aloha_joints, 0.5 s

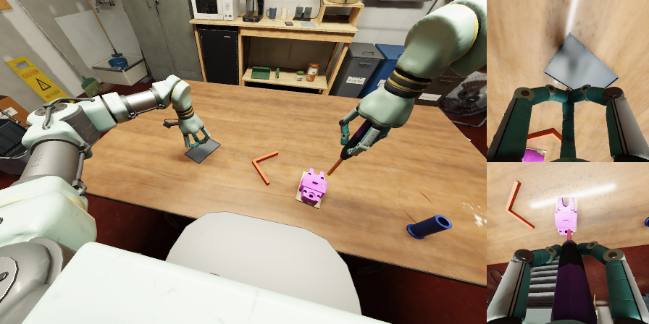R joints 110 44 -93 106 -106 113 -21, 458 -197 262, -3 9 -100, -68 -73 -5, 26, tips 0 -18 145, 20 12 146, -17 11 145. L joints 82 50 -87 87 -122 99 51, 549 313 71, 3 -8 -100, 72 69 -3, 0, tips 0 9 131, 7 -4 131, -7 -3 131. Torso joints 298. Base. Camera 101 17 568, 61 14 -78, 22 -98 0
[1.438, 0.865, -1.527, 1.511, -2.135, 1.721, 0.883, 0.00, 0.000, 0.009, 0.131, 0.007, -0.004, 0.131, -0.007, -0.003, 0.131, 1.928, 0.773, -1.628, 1.853, -1.854, 1.965, -0.370, 0.18, 0.000, -0.018, 0.145, 0.020, 0.012, 0.146, -0.017, 0.011, 0.145, 0.298, 0.000, 0.000, 0.000]

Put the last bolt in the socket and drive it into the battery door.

[1.424, 0.909, -1.479, 1.708, -2.011, 1.578, 0.413, 0.00, 0.000, 0.007, 0.130, 0.003, -0.001, 0.128, -0.004, -0.003, 0.130, 1.849, 0.749, -1.521, 1.827, -1.749, 1.878, -0.344, 0.07, 0.002, 0.003, 0.134, -0.014, -0.007, 0.119, 0.013, -0.001, 0.125, 0.298, 0.000, 0.000, 0.000]
